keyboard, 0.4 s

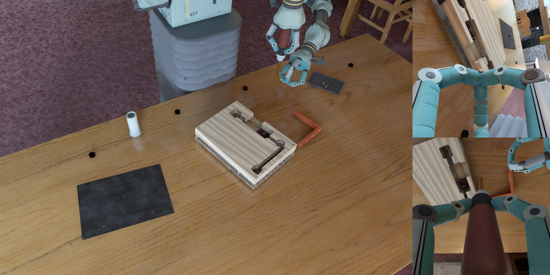R 260 639 910, 1 100 -1, 100 -1 -5, 26, tips 0 -22 145, 22 11 146, -14 9 143. L 320 843 974, -56 41 -72, -21 -91 -35, 0, tips 0 7 132, 7 -4 133, -6 -4 132. Base. Camera 1002, 1 77 64, 100 -1 0

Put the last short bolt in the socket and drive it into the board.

R> d1 f5 x15 L> a16 r5 s13 k12 e5 l9
